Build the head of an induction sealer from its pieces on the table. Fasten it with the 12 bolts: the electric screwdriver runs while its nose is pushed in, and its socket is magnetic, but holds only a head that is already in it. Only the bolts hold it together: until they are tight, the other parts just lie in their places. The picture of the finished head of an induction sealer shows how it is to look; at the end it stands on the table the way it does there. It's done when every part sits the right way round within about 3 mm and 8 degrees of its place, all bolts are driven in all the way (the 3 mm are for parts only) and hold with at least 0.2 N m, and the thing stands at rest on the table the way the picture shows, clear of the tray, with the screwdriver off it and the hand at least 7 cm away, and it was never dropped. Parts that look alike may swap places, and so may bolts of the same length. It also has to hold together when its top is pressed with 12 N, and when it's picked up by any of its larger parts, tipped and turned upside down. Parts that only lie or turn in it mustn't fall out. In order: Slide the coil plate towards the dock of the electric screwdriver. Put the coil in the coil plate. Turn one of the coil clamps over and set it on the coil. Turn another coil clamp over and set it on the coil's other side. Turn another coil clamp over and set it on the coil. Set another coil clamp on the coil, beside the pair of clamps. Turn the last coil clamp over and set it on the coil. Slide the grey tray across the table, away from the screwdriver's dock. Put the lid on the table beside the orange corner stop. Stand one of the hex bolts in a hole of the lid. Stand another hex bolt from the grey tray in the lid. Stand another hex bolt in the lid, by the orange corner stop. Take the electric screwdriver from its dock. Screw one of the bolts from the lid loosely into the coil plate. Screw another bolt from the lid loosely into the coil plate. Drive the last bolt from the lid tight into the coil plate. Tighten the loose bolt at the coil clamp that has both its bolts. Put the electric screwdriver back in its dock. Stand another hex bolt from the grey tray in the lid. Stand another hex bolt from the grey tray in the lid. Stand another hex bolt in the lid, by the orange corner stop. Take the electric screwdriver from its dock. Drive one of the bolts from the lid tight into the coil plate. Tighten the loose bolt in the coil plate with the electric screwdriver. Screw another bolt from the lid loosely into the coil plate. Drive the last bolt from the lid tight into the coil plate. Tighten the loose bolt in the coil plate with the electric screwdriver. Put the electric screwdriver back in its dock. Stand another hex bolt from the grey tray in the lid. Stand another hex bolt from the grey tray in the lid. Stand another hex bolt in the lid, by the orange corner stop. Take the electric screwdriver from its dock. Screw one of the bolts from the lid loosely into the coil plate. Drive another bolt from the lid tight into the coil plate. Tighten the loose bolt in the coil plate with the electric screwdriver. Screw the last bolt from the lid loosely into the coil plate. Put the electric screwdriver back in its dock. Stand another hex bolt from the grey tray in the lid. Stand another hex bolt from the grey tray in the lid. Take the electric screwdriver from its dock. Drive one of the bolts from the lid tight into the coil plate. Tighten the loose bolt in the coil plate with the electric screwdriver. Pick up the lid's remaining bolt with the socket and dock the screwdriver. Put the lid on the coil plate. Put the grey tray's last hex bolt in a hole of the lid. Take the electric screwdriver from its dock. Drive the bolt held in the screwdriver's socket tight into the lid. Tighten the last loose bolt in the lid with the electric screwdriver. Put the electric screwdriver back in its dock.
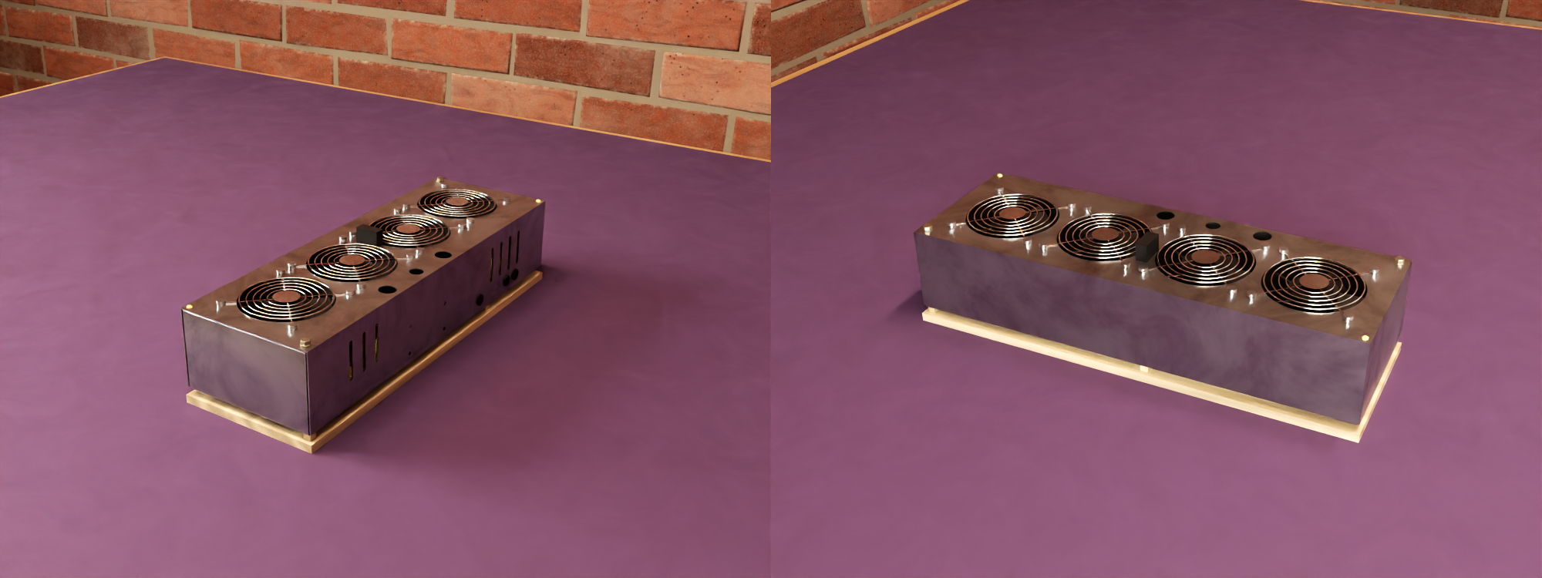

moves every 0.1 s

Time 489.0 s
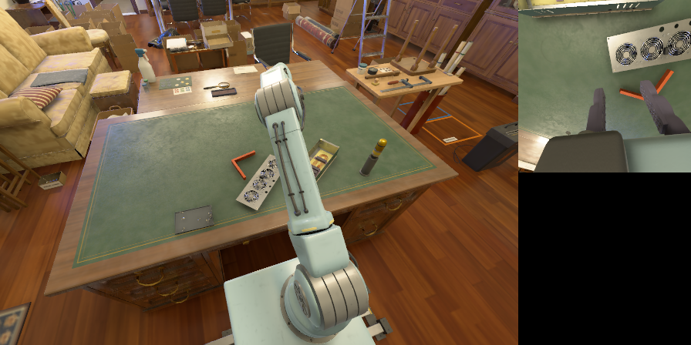C550 R524640436514599492453499412044e509569361

R553496491501498502500
R552496492501498502500
R551496492501498502500
R553496491501499502500
R553496490501499502500
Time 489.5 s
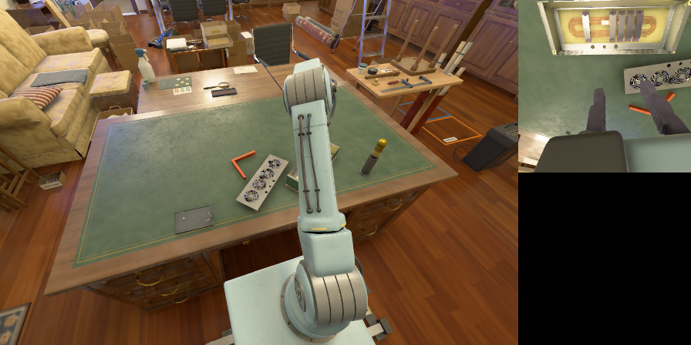C550 R550638432510599494456499410044e525561360

R551497490501498502500
R552497489501498502500
R553496489501498502500
R553497490501498502500
R552498492501498502500
